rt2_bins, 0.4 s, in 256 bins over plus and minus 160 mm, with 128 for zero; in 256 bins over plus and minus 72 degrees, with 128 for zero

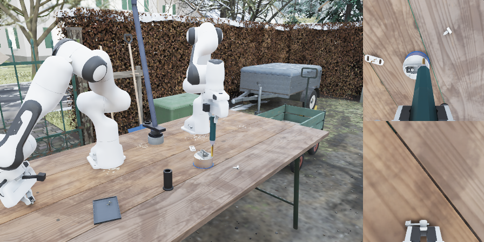R 171 -775 784, 26 29 -92, 79 -61 3, 7. L 455 9 1011, 0 -1 -100, 94 -34 0, 28. Camera 1232 -954 1387, -69 66 -30, 69 72 0

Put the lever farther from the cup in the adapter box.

0 130 131 128 107 144 126 254 128 128 127 128 128 128 254
